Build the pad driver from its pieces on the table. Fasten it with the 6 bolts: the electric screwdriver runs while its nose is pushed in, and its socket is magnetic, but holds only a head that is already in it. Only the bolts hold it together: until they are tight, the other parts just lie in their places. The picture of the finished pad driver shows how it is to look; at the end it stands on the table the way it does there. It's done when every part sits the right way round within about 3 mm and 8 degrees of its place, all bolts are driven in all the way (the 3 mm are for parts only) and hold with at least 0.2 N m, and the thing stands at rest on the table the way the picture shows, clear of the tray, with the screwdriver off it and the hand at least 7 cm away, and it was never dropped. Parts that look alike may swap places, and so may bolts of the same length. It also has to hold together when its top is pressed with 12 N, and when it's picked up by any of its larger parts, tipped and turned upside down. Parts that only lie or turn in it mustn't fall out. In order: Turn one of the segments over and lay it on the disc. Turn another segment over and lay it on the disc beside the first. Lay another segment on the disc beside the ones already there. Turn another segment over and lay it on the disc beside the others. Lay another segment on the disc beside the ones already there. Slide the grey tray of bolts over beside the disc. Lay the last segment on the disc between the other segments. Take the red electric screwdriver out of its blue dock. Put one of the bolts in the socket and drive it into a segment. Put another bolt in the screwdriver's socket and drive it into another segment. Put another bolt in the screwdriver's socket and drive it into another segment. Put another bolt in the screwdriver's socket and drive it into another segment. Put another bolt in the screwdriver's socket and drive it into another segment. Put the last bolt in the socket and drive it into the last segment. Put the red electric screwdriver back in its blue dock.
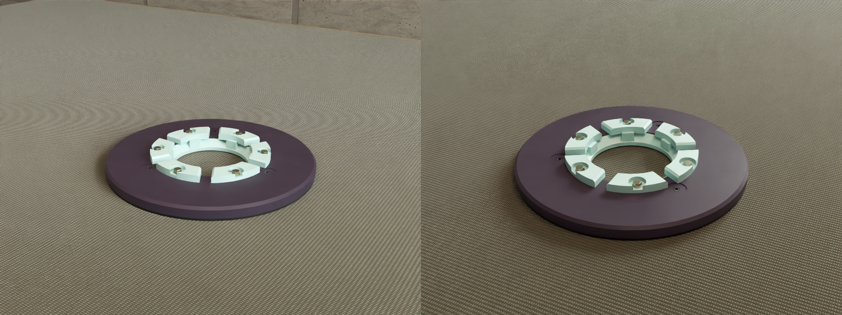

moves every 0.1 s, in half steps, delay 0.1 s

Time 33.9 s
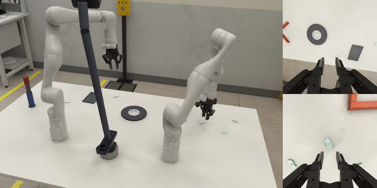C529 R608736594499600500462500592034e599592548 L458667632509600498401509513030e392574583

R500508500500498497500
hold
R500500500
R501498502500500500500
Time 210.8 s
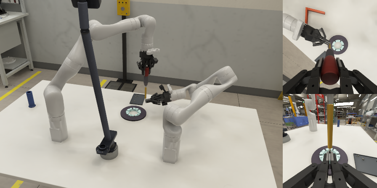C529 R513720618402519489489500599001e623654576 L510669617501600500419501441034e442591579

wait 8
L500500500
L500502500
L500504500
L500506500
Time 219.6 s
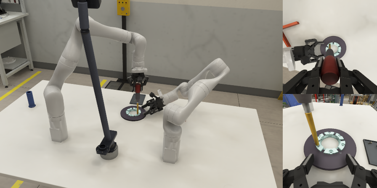C529 R506740617412547490489500599080e613645584 L497693606501600500401501485034e431584575

hold
L500500503
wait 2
L498498501
hold
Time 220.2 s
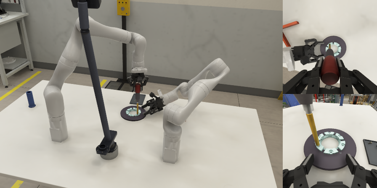C529 R506740617412547490489500599080e613645584 L497693606501600500401501485034e431584575

L498498501
hold
L500500500
L502500499
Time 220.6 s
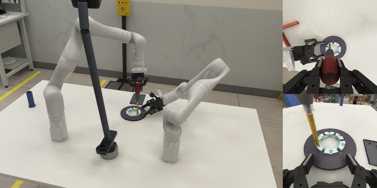C529 R506740617412547490489500599080e613645584 L497693606501600500401501485034e431584575

L502502499501500502500
hold
hold
hold
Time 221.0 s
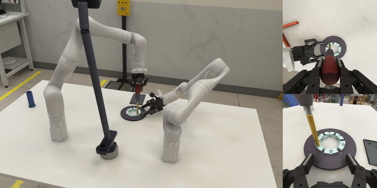C529 R506740617412547490489500599080e613645584 L497694606501600500401501485034e432584575

hold
hold
hold
hold
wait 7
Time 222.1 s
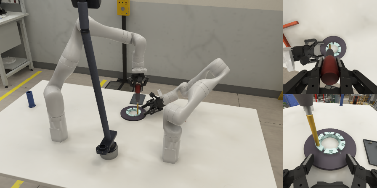C529 R506740617412547490489500599080e613645584 L497694606501600500401501485034e432584575

L500500500
hold
L498502501
L498502501
L502502499
L505500496
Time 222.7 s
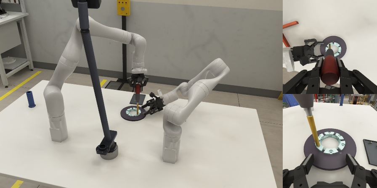C529 R506740617412547490489500599080e613645584 L497694606501600500401501485034e432584575

hold
L500502500
L498500504
L497500505
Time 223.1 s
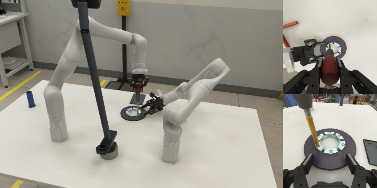C529 R506740617412547490489500599080e613645584 L498694605500600501401500485034e432584575

L497500503
L497498500
L500500497
L502500496
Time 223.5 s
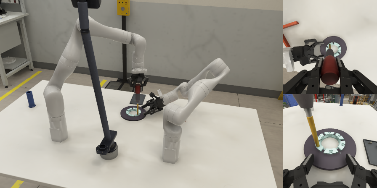C529 R506740617412547490489500599080e613645584 L497694606501600500401501485034e432584575

L505500496
L505500496
L505500496
hold
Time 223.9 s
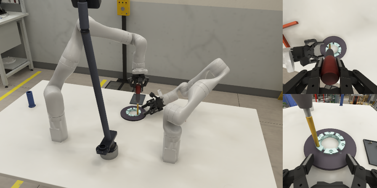C529 R506740617412547490489500599080e613645584 L498694605500600501401500485034e432584575

hold
hold
hold
hold
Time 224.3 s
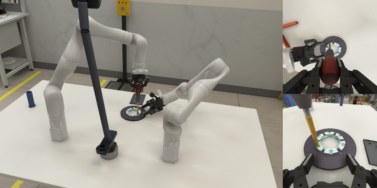C529 R506740617412547490489500599080e613645584 L498694605500600501401500485034e433584574

hold
hold
hold
hold
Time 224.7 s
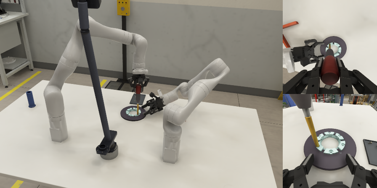C529 R506740617412547490489500599080e613645584 L498694605500600501401500485034e433584574

hold
L500502500
L498504501
L497508503
L497512503
L498514501
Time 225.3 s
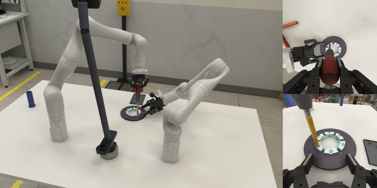C529 R506740617412547490489500599080e613645584 L498695605500600501401500485034e432584575

L500514500
L500514500
hold
hold
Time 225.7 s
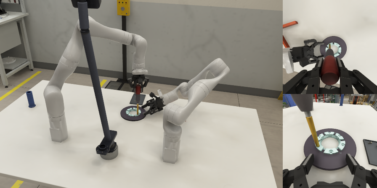C529 R506740617412547490489500599080e613645584 L498695605500600501401500485034e433584575

L498510501
hold
hold
L500508500
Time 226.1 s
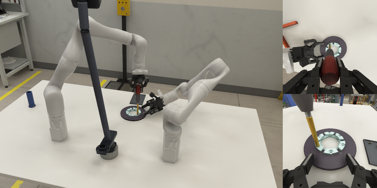C529 R506740617412547490489500599080e613645584 L498695605500600501401500485034e433584575

hold
L500510500
hold
hold
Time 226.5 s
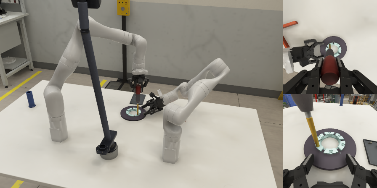C529 R506740617412547490489500599080e613645584 L498695605500600501401500485034e433585575

hold
hold
L500510500
hold
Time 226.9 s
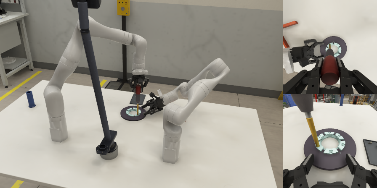C529 R506740617412547490489500599080e613645584 L498695605500600501401500485034e433585575

hold
L498510501
hold
hold
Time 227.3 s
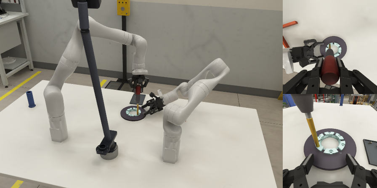C529 R506740617412547490489500599080e613645584 L498696605500600501401500485034e433585575

L500510500
hold
hold
hold
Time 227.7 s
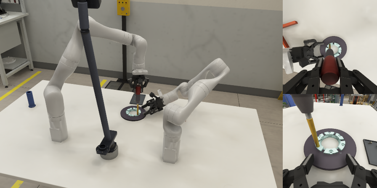C529 R506740617412547490489500599080e613645584 L498696605500600501401500485034e433585575

hold
hold
hold
hold
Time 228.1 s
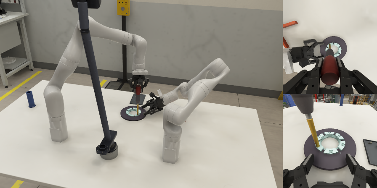C529 R506740617412547490489500599080e613645584 L498696605500600501401500485034e433585575

L500510500
hold
hold
L499510498
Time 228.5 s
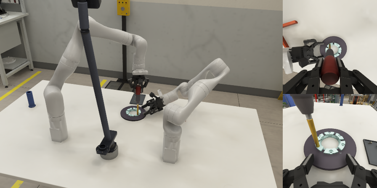C529 R506740617412547490489500599080e613645584 L498696605500600501401500484034e433585575

hold
hold
Le463512589
hold
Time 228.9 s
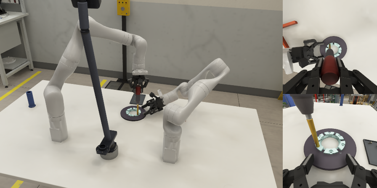C529 R506740617412547490489500599080e613645584 L498696605500600501401500485034e433585575

hold
L497508505
hold
hold
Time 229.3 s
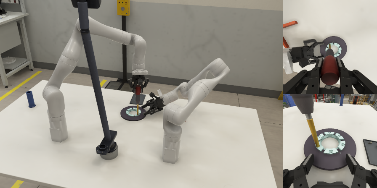C529 R506740617412547490489500599080e613645584 L498696606500600501401500485034e428586586

hold
hold
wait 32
L500506500
L500502500
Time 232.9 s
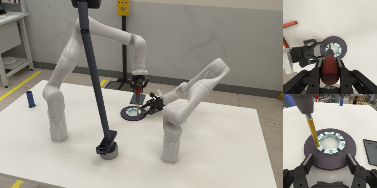C529 R506740617412547490489500599080e613645584 L498696605500600501401500485034e428586586

L500496500
L500492500
L500486500
L498474501
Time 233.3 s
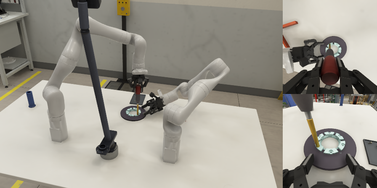C529 R506740617412547490489500599080e613645584 L498695605500600501401500485034e428586586

L500462500
R502506499500500500505 L500460500500498500500
R508494501 L498452501500492500500
R515478503 L498440504500486500500
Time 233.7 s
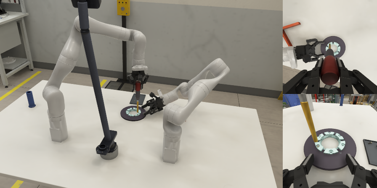C529 R506740617412547490489500599080e613646584 L498688605501600501401501484034e426584585

R523456512500502500500 L491438508500482500500
R523446518497502500500e490448485 L485442510500482500500
R518452524486508493500 L478448514500482500500
R505468527471516488500 L471454519498480501500
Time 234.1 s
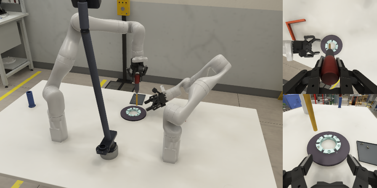C529 R511731619412547491491502600085e613639581 L495675607501600501404501472034e422582582

R495480531464522486500 L464458525500480500500
R493486535463524484460 L458464528500482500500
R490490537463524484460 L449468530501482502500
R487494537465524483460 L446470532501480502500
